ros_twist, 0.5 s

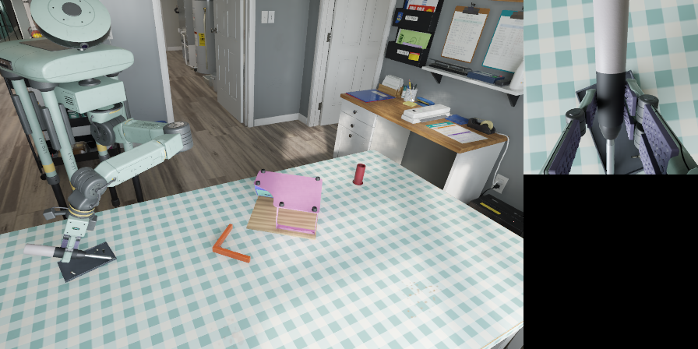R 558 -406 65, -24 -37 -90, -80 60 -3, 30. Base. Camera 1407 -671 777, -46 72 -52, 83 56 3

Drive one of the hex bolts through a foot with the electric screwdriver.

twist: {linear: {x: -0.005, y: 0.000, z: -0.005}, angular: {x: -0.59, y: -0.80, z: 0.50}}
gripper: {position: 0.000}
cmd_vel: {linear: {x: 0.000, y: 0.000}, angular: {z: 0.000}}
